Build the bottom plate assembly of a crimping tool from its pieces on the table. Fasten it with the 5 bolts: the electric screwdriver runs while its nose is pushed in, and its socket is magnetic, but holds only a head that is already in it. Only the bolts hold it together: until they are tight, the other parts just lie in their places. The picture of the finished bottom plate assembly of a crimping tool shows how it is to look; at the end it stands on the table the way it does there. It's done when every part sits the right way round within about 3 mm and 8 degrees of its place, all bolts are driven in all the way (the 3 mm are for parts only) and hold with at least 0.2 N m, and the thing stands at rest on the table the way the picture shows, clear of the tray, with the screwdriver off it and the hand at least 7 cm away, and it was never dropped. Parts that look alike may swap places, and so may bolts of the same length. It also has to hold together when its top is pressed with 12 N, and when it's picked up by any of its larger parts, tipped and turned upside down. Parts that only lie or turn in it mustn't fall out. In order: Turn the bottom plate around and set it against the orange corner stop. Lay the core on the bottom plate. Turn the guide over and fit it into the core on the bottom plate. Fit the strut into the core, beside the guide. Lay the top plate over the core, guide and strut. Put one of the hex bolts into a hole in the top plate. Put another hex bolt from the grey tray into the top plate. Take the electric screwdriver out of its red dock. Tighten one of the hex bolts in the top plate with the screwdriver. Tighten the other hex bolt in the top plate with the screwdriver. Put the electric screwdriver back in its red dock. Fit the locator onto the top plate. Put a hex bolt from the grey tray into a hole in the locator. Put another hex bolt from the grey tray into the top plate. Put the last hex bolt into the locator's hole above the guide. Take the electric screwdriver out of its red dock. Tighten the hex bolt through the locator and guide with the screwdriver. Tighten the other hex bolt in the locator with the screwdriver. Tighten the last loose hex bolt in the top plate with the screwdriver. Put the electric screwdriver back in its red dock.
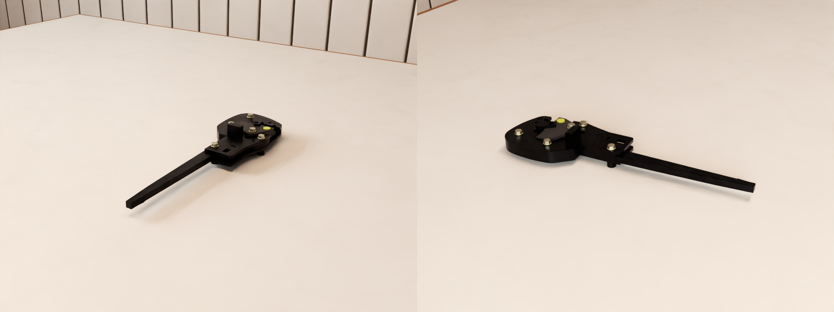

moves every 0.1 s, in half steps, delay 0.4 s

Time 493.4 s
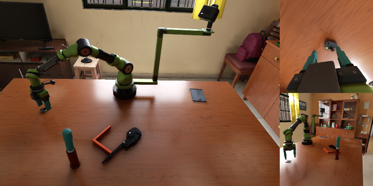C536 R363686458500600499412500548065e431594476

hold
hold
R500500500500500500486
hold
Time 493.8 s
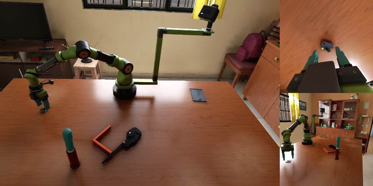C536 R361687459500600500411500547060e429596475

hold
hold
hold
hold
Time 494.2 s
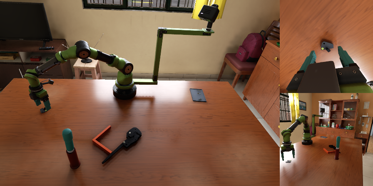C536 R361687459500600500411500546068e429596475

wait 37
R502504501
R502510507500502500500
R502518510
R501524511500502500500
R499524507e499512489
R500518503
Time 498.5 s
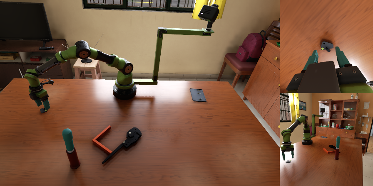C536 R361687460500600500411500546060e429596475

R501510498
R500504500
hold
hold
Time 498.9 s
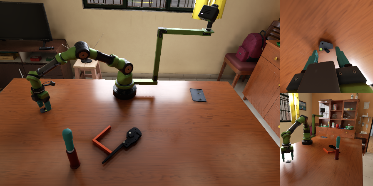C536 R361692462500600500412500547060e428598474

hold
hold
hold
hold
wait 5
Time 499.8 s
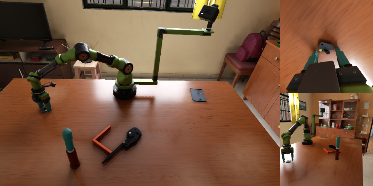C536 R361693462500600500412500547060e428599474

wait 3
R500500500500500500460
R500500500500500500460
R500500500500500500460
hold
R500500500500500500460
R500500500500500500490
R500500500500500500490
R500500500500500500490
hold
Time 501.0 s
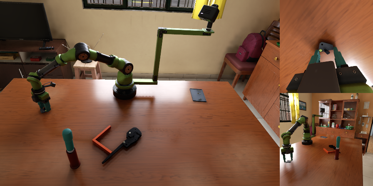C536 R361693462500600500412500547047e428599474

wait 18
R500490500
R500476500
R510460498
R524448494500502500500
R546456486
R570480478500502500500e556456486
R588496469500504500500
R596498466500504500500
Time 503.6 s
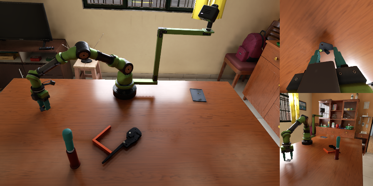C536 R363687461500600500412500547047e432594475

R598496467501504498500
R601498467501504498500
R602498468500504497500
R601498467498504499500
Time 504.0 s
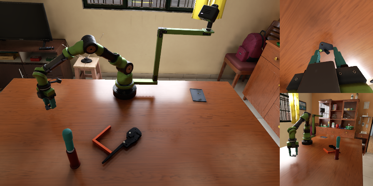C536 R376683457499600500413500549047e442586473

R599498468500504500500
R599496468501504498500
R601496467501504498500
R599498466500504500500
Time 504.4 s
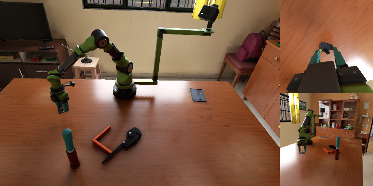C536 R397682450500600500414500552047e456578473

R599500466500504500500
R598498467500504497500
R598496467500504497500
R596496466500504500500
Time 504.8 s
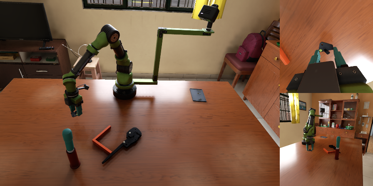C536 R419681443500600500416500554047e468573475

R598498467500504500500
R598500470498504499500
R598500470498504499500e543500502
R597498469501504498500
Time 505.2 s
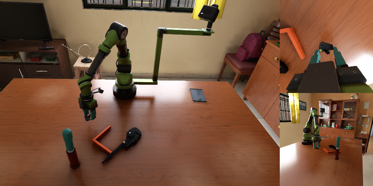C536 R443681434500600500418500557047e480570478

R598498467501504498500
R599498468500504500500
R601498467500504500500
R601498467498504499500
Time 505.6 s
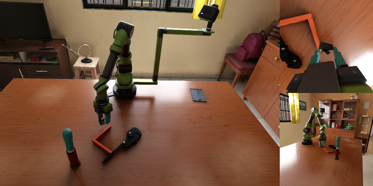C536 R461681428500600500420500560047e487569479

R594498469498504499500
R588500472
R570510478500502500500
R548524483500502500500
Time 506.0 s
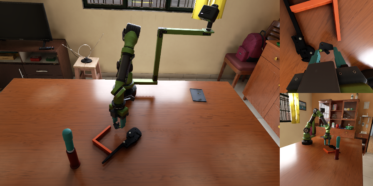C536 R483680421499600501422499562047e496571478

R526528488
R509524495
R501516498
hold
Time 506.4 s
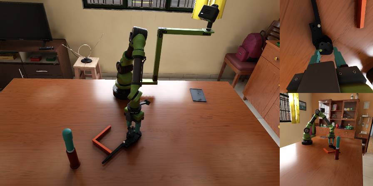C536 R502682415499600500423499564047e505575474

hold
hold
hold
hold
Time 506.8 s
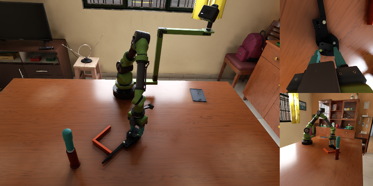C536 R505686414500600500423499564047e506577472

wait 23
R499504502501502498500
R499508502
hold
hold
hold
hold
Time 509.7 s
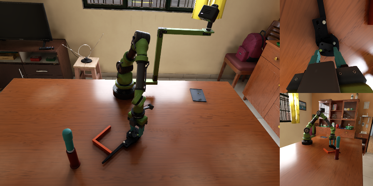C536 R504687414500600501424500565047e506578472

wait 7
R500500497
hold
R500500500
hold
hold
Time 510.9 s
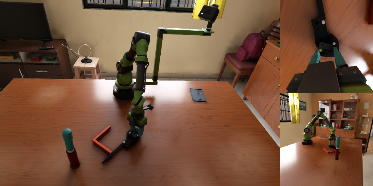C536 R504687414500600501424500565047e506578472

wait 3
R500502500
R500504500
R499504502
R499504502
R498506499
R498506499
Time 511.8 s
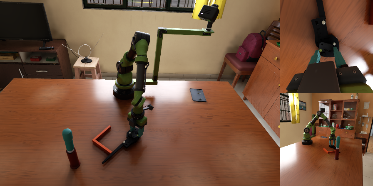C536 R504687414500600501424500565047e506578471

R497504500
hold
hold
hold
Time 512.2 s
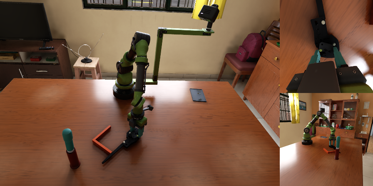C536 R504688414500600501424500565047e506578471

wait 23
R497504500502500501514
R497504500502500501508
hold
R497504500500500503500
hold
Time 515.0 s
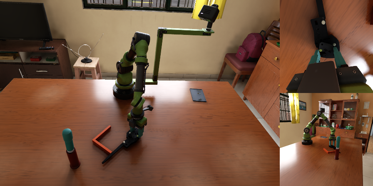C536 R504689414501600501424500565047e506578471

hold
hold
hold
hold
